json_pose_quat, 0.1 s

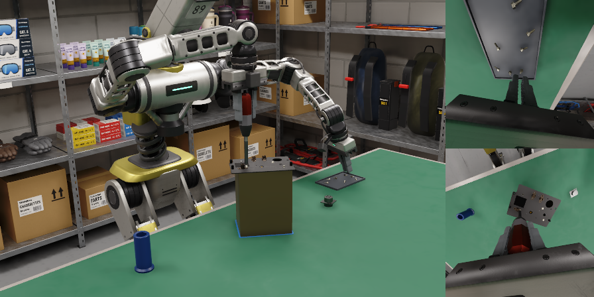R 421 -31 1093, 0 0 -100, 8 100 0, 33. L 356 509 791, 10 31 -95, -96 29 0, 8. Base. Camera 1397 -947 1420, -73 62 -30, 66 75 -4
{"right": {"position": [0.421, -0.031, 1.093], "rotation": [0.001, 0.042, 0.999, -0.002], "gripper": 0.033}, "left": {"position": [0.356, 0.509, 0.791], "rotation": [0.132, -0.587, 0.793, 0.097], "gripper": 0.008}, "base": [0.000, 0.000, 0.000]}

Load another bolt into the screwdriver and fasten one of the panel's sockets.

{"right": {"position": [0.421, -0.031, 1.090], "rotation": [0.001, 0.043, 0.999, -0.002], "gripper": 0.023}, "left": {"gripper": 0.009}}
